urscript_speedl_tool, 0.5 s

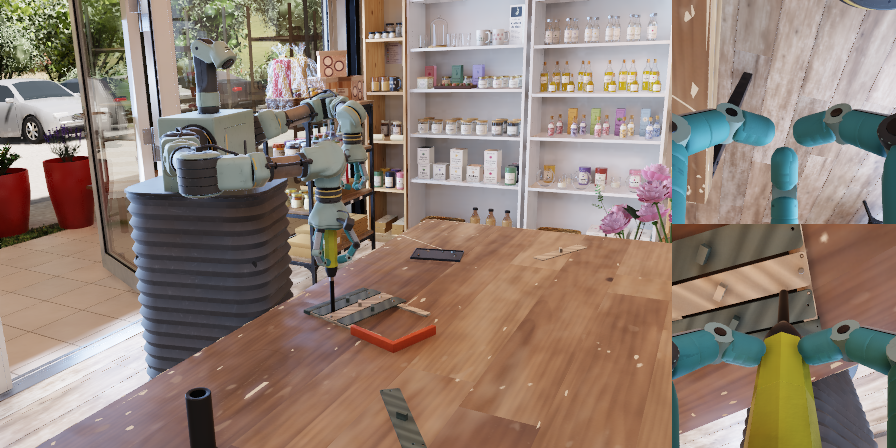R -28 461 1420, -1 100 3, -100 -1 1, 25, tips 0 -21 132, 19 8 132, -16 13 131. L 43 419 2059, 0 100 -1, -98 0 -21, 15, tips 0 15 132, 13 -8 133, -14 -8 133. Base. Camera 592, -1 25 97, 100 3 0

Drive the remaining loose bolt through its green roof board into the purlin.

speedl(in_tool([0.000, -0.002, 0.001, 0.00, 0.00, 0.00]), a=5) # right
rq_move(236) # right
set_thumb([0.000, 0.000, 0.000]) # right
set_index([0.000, 0.000, 0.000]) # right
set_middle([0.000, 0.000, 0.000]) # right
speedl(in_tool([0.000, -0.001, 0.000, 0.00, 0.00, 0.00]), a=5) # left
rq_move(228) # left
set_thumb([0.000, 0.000, 0.000]) # left
set_index([0.000, 0.000, 0.000]) # left
set_middle([0.000, 0.000, 0.000]) # left
set_base([0.000, 0.000, 0.000])
